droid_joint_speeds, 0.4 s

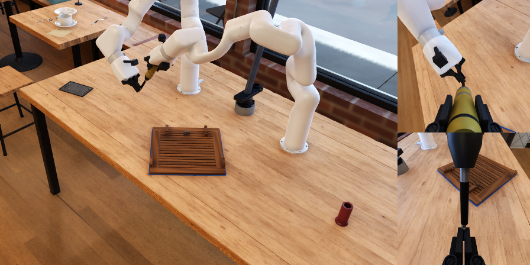R joints -37 5 7 134 41 80 -146, 402 -350 147, -7 78 -62, 100 9 0, 2. L joints 37 15 18 101 41 40 82, 393 -232 299, -10 -68 -73, -85 44 -30, 33. Camera 1456 942 1137, -61 -52 -60, -68 73 6

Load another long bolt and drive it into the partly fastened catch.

[0.01, -0.03, 0.01, 0.00, 0.01, 0.02, 0.02, 1.00, 0.00, 0.00, 0.00, 0.00, 0.00, 0.00, 0.00, 1.00]
